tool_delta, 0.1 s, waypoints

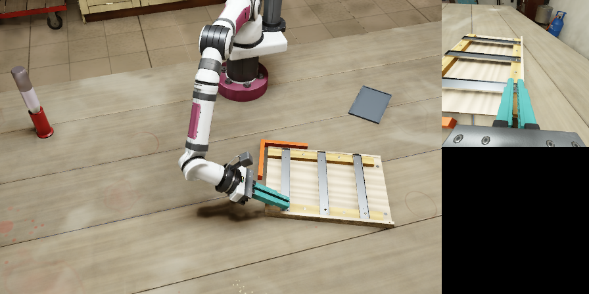R 153 866 605, 89 46 -10, -11 0 -99, 6. Camera 1668, 0 74 67, 100 0 0

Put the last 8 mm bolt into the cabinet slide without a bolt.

R495500503500500499497
